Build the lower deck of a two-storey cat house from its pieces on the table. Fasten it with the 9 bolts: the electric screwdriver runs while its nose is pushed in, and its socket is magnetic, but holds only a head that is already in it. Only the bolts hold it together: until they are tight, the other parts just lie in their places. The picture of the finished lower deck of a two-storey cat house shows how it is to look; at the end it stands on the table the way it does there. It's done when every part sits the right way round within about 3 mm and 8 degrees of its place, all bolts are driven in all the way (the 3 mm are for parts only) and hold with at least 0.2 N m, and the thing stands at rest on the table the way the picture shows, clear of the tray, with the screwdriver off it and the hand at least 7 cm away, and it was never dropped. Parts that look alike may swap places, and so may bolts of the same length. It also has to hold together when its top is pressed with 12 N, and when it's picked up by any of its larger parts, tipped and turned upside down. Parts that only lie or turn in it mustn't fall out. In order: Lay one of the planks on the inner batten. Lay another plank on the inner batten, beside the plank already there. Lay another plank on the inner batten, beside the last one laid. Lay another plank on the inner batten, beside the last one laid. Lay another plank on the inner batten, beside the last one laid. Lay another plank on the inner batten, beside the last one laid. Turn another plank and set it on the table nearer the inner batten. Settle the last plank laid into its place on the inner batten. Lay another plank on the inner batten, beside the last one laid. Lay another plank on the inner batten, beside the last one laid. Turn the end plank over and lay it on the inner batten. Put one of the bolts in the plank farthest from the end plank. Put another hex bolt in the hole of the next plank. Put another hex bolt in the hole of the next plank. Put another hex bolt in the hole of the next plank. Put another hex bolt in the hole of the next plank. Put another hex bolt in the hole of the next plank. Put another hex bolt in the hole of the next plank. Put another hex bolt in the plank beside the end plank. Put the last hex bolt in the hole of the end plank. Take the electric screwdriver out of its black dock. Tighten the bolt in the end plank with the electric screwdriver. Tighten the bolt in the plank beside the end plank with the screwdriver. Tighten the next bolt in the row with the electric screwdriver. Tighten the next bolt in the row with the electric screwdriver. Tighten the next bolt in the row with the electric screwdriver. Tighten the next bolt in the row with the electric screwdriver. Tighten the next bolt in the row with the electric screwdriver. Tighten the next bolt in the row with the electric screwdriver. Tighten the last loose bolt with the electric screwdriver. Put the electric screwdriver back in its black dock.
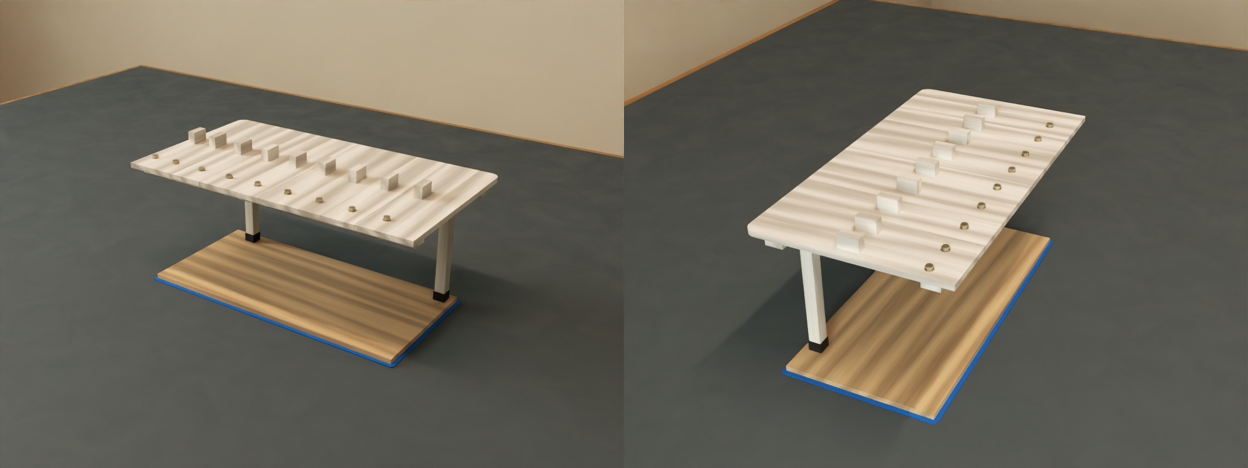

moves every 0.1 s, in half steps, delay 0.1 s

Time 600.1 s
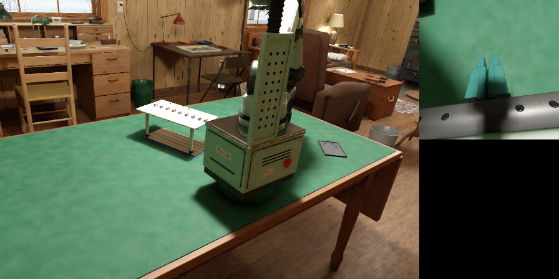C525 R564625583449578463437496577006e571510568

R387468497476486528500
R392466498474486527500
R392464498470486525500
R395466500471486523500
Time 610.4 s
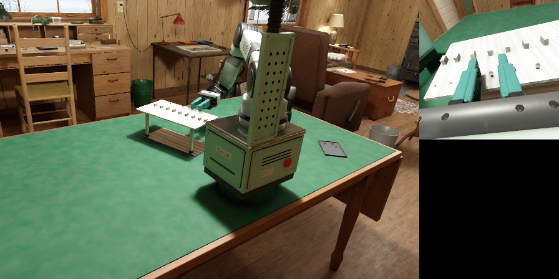C525 R491619581447515417416503554028e539544587

R575472514509500496500
R598486513517498494500
R608502507524498490500
R615510502530498487500
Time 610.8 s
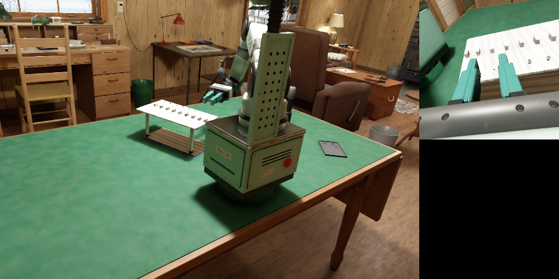C525 R506613584448522418416502554028e546535585

R615516499533498486500
R608520498530496487500
R610522499531496485500
R607522500531496485500
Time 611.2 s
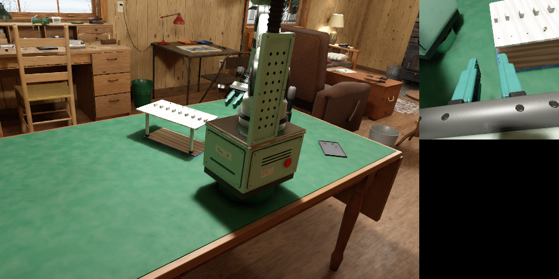C525 R531616585452545425415497553028e556525580

R610520499531494485500
R608518498531494485500
R611516497531494485500
R614518496531496485500
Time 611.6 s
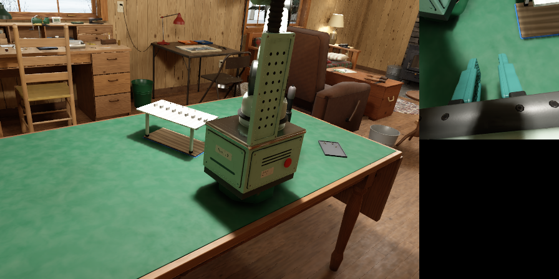C525 R552620584459563435413495550028e563517575

R614520496532494483500
R610518499530494482500
R609516501529494484500
R612514500529494484500
